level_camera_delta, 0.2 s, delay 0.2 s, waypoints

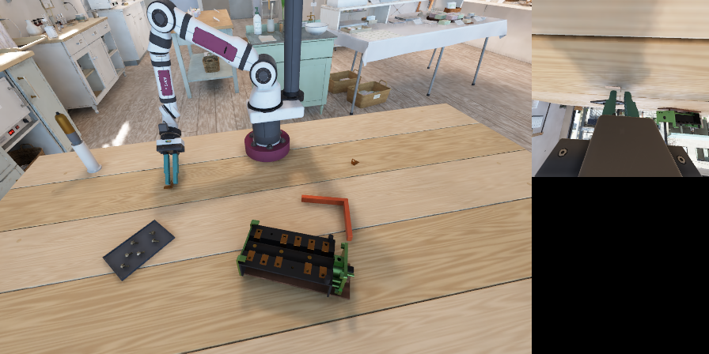R -330 518 582, 7 61 -79, 100 0 8, 14. Camera 539, -3 66 75, 100 4 0

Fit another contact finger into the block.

R500499501500500500497
